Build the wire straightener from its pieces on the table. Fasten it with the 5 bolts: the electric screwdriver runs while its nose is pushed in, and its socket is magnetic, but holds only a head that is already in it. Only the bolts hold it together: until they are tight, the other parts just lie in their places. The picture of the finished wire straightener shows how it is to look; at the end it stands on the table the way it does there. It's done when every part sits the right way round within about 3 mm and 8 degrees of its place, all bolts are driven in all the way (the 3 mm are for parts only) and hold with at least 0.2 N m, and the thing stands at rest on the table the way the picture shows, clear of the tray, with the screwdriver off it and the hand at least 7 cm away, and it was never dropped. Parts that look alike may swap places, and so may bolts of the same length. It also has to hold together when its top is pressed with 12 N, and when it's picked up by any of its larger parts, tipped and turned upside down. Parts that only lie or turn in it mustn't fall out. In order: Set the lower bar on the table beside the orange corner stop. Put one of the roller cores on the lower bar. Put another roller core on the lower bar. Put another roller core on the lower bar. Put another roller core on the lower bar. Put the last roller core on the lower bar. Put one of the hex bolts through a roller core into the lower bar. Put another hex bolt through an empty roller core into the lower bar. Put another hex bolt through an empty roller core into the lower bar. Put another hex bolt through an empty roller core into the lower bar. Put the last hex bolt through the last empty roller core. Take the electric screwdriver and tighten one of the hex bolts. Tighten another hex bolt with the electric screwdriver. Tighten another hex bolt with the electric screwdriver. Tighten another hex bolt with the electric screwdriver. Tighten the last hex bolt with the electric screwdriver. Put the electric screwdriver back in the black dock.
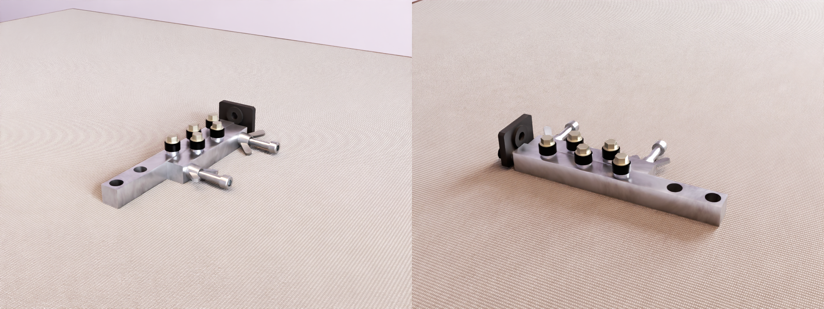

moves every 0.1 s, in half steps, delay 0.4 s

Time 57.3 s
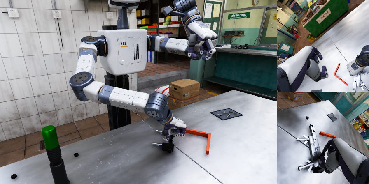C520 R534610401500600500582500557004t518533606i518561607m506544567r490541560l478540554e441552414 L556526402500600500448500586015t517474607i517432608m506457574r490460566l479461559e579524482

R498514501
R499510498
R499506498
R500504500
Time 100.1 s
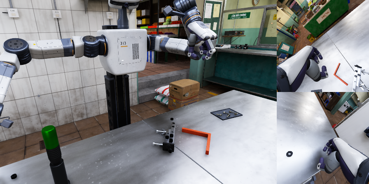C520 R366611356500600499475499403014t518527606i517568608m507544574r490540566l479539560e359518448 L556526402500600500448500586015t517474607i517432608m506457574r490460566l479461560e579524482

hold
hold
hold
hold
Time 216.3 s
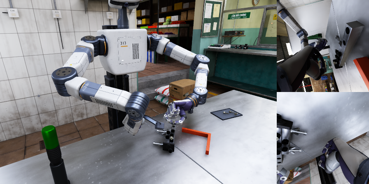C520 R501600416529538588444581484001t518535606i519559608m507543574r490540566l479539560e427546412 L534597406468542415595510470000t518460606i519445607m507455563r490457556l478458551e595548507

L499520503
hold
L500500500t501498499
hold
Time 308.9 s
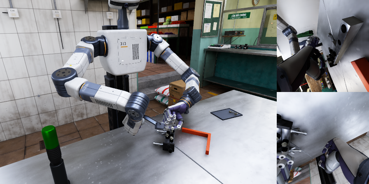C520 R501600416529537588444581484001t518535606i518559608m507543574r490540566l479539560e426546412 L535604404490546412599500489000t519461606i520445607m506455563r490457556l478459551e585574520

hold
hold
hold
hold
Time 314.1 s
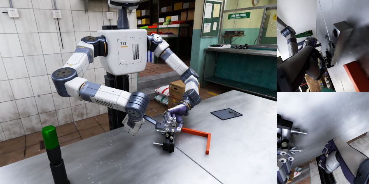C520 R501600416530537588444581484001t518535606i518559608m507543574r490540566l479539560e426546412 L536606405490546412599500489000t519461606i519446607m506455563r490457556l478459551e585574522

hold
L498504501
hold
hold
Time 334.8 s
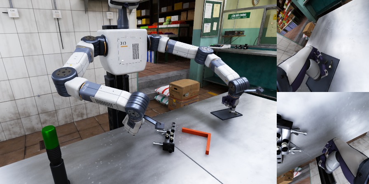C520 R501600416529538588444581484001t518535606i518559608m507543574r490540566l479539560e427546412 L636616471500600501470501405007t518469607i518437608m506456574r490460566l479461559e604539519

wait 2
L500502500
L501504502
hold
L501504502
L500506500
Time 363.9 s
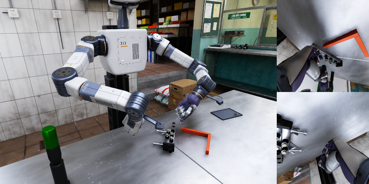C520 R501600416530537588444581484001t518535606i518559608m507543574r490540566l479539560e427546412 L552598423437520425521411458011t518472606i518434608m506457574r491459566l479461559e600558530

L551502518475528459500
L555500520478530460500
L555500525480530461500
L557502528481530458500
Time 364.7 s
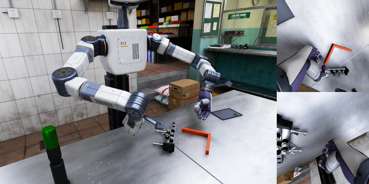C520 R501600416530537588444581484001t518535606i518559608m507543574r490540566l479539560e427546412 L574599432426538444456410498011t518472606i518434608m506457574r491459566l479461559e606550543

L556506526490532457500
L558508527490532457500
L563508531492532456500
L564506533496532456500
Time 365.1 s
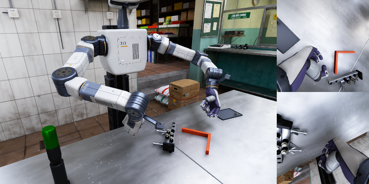C520 R501600416530537588444581484001t518535606i518559608m507543574r490540566l479539560e427546412 L586600439429555456432429521011t518472606i518434608m506457574r491459566l479461559e608546549

L566504532498532455500
L568506531501532456500
L573510533503532455500
L574510535504532457500
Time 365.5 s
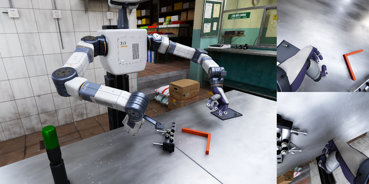C520 R501600416530537588444581484001t518535606i518559608m507543574r490540566l479539560e427546412 L599602446441574469422455543011t518472606i518434608m506457574r491459566l479461559e609542555

L572510540506532458500
L573510542510532456500
L576512543514530456500
L577512540514524460500
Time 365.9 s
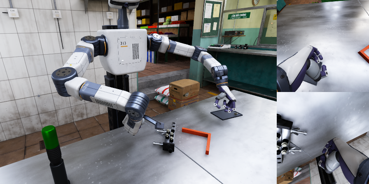C520 R501600416530537588444581484001t518535606i518559608m507543574r490540566l479539560e427546412 L615604453461590481424480561011t518472606i518434608m506457574r491459566l479461559e610539560

L575512536512518468500
L561512528507512480500e503490505
L543508520
L524504510
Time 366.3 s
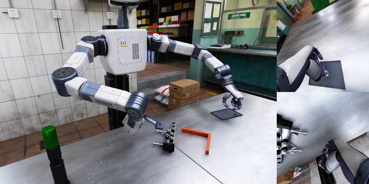C520 R501600416530537588444581484001t518535606i518559608m507543574r490540566l479539560e427546412 L632607462489599495436497577011t518472606i518434608m506457574r491459566l479461559e610537564

L509500504
hold
hold
hold
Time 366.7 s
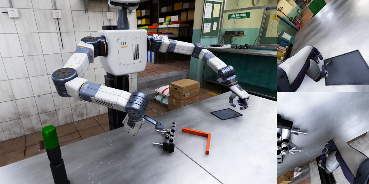C520 R501600416529538588444581484001t518535606i518559608m507543574r490540566l479539560e426546412 L644609468501600500442501581011t518472606i518434608m506457574r491459566l479461559e610535565

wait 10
L499502498
L486504492
L474510482501502502500
L476518481
L485524485500502500500
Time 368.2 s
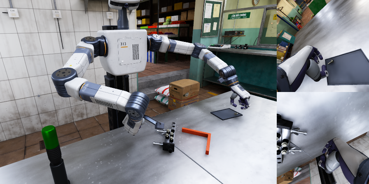C520 R501600416529537588444581484001t518535606i518559608m507543574r490540566l479539560e426546412 L645609468501600500441501581011t518472606i518434608m506457574r491459566l479461559e610535565

L492526493
L496524497
L498522501
L497520499
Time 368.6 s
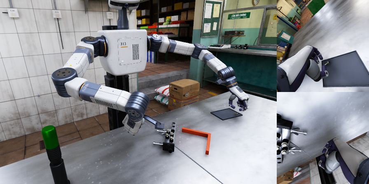C520 R501600416529537588444581484001t518535606i518559608m507543574r490540566l479539560e426546412 L640612465500600500442500582011t518472606i518434608m506457574r491459566l479461559e610537562

L499514498
hold
hold
Li499498501
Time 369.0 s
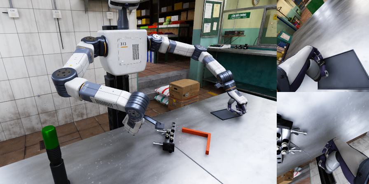C520 R501600416529537588444581484001t518535606i518559608m507543574r490540566l479539560e426546412 L639617465500600500442500582011t518472606i518434608m506457574r491459566l479461559e610539561

hold
Lt500499500i500500501
Lt500497499i500502500m500500499r500500499l500500499
L503504501t500495498i500504499m501500497r499500497l500500497
Lt501494498i501505498
L501502502503502501500i501505499m500500497r500500497l501500497
Lt500497499m500500497r500500497l501499498
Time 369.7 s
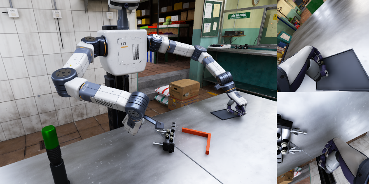C520 R501600416530537588444581484001t518535606i518559608m507543574r490540566l479539560e426546412 L639617464500600500442501582010t518471606i518435607m506457573r491459565l479461559e610540561

L501502502500500500500t500498500m500500497l501499498
Lt500497499i500503499m500500497r500500497l500500498
Lt500496499i500504499m500500497l500500498
L500502500t500496499m500500497r500499497l500500498
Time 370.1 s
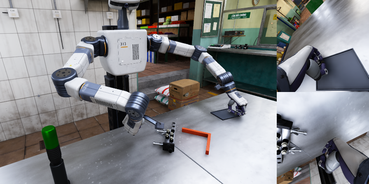C520 R501600416530537588444581484001t518535606i518559608m507543574r490540566l479539560e426546412 L640618464500600501443500582002t518466605i519440606m506457569r490459562l479460555e610540560

Li501505499l500499498
Lm500499498r500499498
Lt500495498r500499498l500499499
Lm500499499
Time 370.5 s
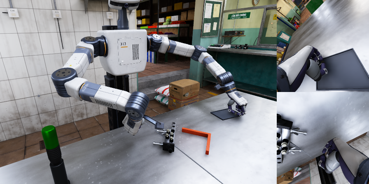C520 R501600416530537588444581484001t518535606i518559608m507543574r490540566l479539560e426546412 L640618464500600500443500582002t518465605i518440606m507457565r490459558l479460553e610540561

Lm500499499r499499499
hold
hold
Lr500499500
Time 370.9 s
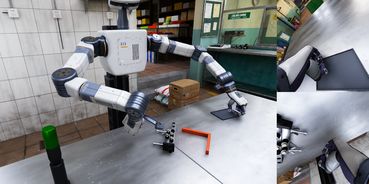C520 R501600416530537588444581484001t518535606i518559608m507543574r490540566l479539560e426546412 L640617464500600500443500582002t518465605i519440607m507456563r490458556l478459551e610540561

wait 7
Li501505498
hold
hold
hold
hold
hold
hold
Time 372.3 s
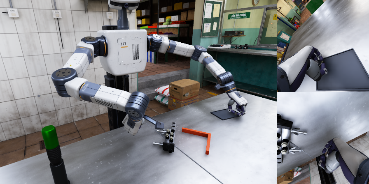C520 R501600416530537588444581484001t518535606i518559608m507543574r490540566l479539560e426546412 L640617464500600500443500582002t518465605i519440607m507455563r490457556l478458551e610540561

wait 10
Lt501495499
L498494501500496500500
L496484500500488500500t500496499i500505498
L495480498500476500500
L493482499500464500500t500497498
L491486500500456500500i501504498
L489490501502452499500
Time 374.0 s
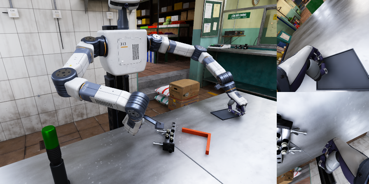C520 R501600416529537588444581484001t518535606i518559608m507543574r490540566l479539560e426546412 L639617465500600500441500581002t518465606i519440607m507455563r490457556l478458551e610539561

L489492501500452500500t500496499
L488496502500454500500i500501500
L488498502500454500500
L504500498500516500500t500499500i500501501
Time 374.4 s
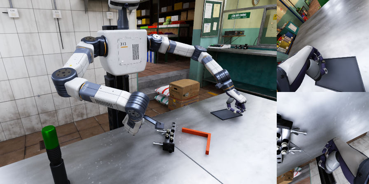C520 R501600416529537588444581484001t518535606i518559608m507543574r490540566l479539560e426546412 L638613465500600500421500562000t518463605i519443606m507455563r490457556l478458551e610541559

Lt500498499i500502500
hold
Lt499498500i500502500
L500500500500500500500t500498500
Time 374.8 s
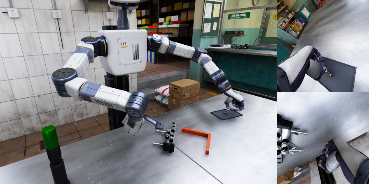C520 R501600416529537588444581484001t518535606i518559608m507543574r490540566l479539560e426546412 L635612465500600499407500536000t518461605i519445606m507455563r490457556l478458551e609542557

Li500502500
Lt500498499i500503499
hold
Lt500497499
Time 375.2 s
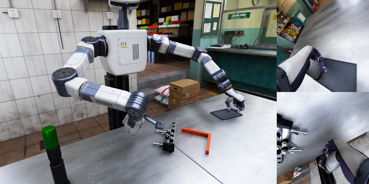C520 R501600416529537588444581484001t518535606i518559608m507543574r490540566l479539560e426546412 L637612465500600500413500549000t518459604i519446606m507455563r490457556l478458551e609541558

hold
hold
hold
hold
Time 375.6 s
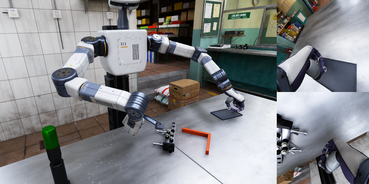C520 R501600416529537588444581484001t518535606i518559608m507543574r490540566l479539560e426546412 L637612465500600500413500549000t518459605i519447607m507455563r490457556l478458551e609541558

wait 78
L500498500t501496498i501504498m500500501
L500482500t501490495i502509495m500500502r500501501l500500501
L502466499500502500500t502487492i503513492
L507466505500516500500t501491494i502509494m500500502r500501502l500500501
L515476515500530500500t500499498i500502498m500503504r500500504l501502505
L525492525500542500500t500509501i499492500m500501508r500503505l501503505
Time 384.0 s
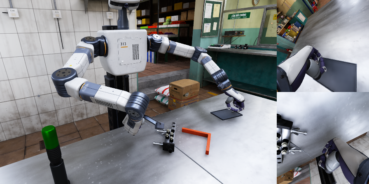C520 R501600416529537588444581484001t518535606i518559608m507543574r490540566l479539560e426546412 L637611465500600500413500549000t518458605i519447607m507455564r490457556l478458551e610541559

L531506531500548500500t500511502i499491501r500502507l501502505
L533516534500548500500t500509502m500499505r500501505l500500504
L534520534500544500500l500500502
L530518529498532501500m500500502l500500501
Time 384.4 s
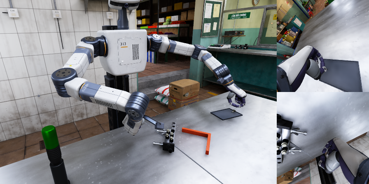C520 R501600416530537588444581484001t518535606i518559608m507543574r490540566l479539560e426546412 L640606468500600500424500565000t518460605i519445606m507457569r490459561l479461556e610537564

L522514524497520499500
L513510516499510498500
L506504506
hold
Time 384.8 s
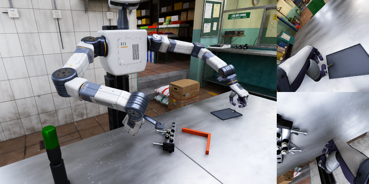C520 R501600416530537588444581484001t518535606i518559608m507543574r490540566l479539560e426546412 L646609474500600500447500585006t518469606i518438608m507456574r490460566l479461559e609534570

hold
hold
hold
hold
hold
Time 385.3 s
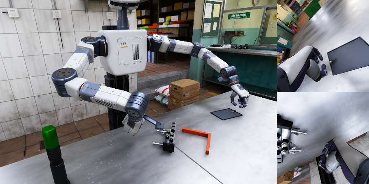C520 R501600416529537588444581484001t518535606i518559608m507543574r490540566l479539560e426546412 L648611476501600500451501587007t518469607i518438608m507456574r490460566l479461559e609534570

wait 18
L489502497500502500500
L471504489501506502500
L464510485501506502500
L473520488500506500500
L484528493
L495528496
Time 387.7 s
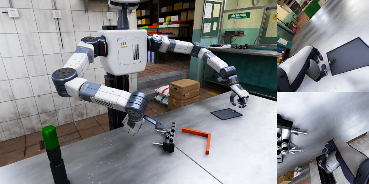C520 R501600416529537588444581484001t518535606i518559608m507543574r490540566l479539560e426546412 L646611475500600500453500588007t518469607i518438608m507456574r490460566l479461559e609534570

L500520500
hold
hold
hold
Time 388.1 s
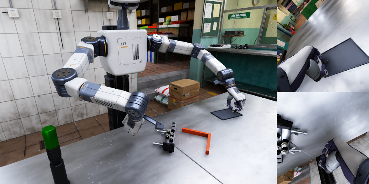C520 R501600416529537588444581484001t518535606i518559608m507543574r490540566l479539560e426546412 L642616473500600500455500589007t518469607i518438608m507456574r490460566l479461559e609536569

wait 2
L502502499
L501504497
L501506497
L499506498
L500506500
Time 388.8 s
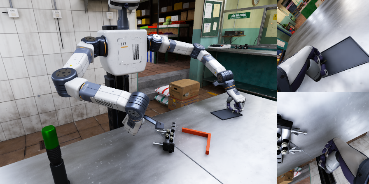C520 R501600416529537588444581484001t518535606i518559608m507543574r490540566l479539560e426546412 L642617474500600500455500589007t518469607i518438608m507456574r490460566l479461559e609537568

L500506500
L500506500
L500500500
Li500499501
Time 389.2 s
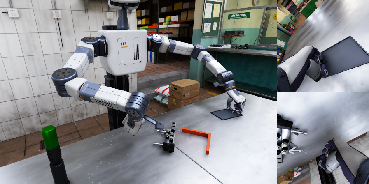C520 R501600416529537588444581484001t518535606i518559608m507543574r490540566l479539560e426546412 L642618473500600500455500589007t518469607i518438608m507456574r490460566l479461559e609537568

Li499499500
hold
hold
hold
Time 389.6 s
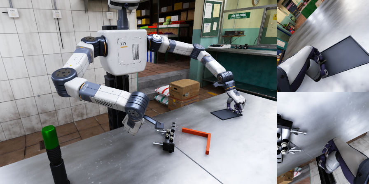C520 R501600416530537588444581484001t518535606i518559608m507543574r490540566l479539560e426546412 L642618473500600500455500589007t518469606i518438608m507456574r490460566l479461559e609537568

Lt500499500
Lt500497499i500503499m500500499r500500499
Lt500494498i501505498m500500497r500500497l501500498
Lt500494498i501506498
Lm500500497r500500497l501499497
Lt500497499m500500497r500500497l501500497
Lt500497499i500502500m500500497r500500497l500500498
